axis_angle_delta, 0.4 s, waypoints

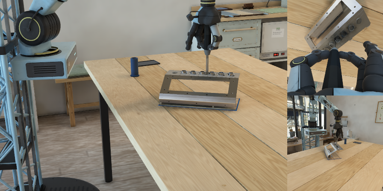R 737 50 218, -1 -1 -100, -43 90 0, 22, tips 0 -26 158, 30 95 177, 0 19 160, -30 95 176. Camera 408 -1680 579, 3 95 -31, 100 -4 -3

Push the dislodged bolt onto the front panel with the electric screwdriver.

position: -0.2 -0.4 0.1; gripper: 0.7; thumb: 0.0 1.3 -0.7; index: 0.0 0.1 0.0; middle: 0.0 -1.9 -1.0; ring: 0.0 0.0 0.0
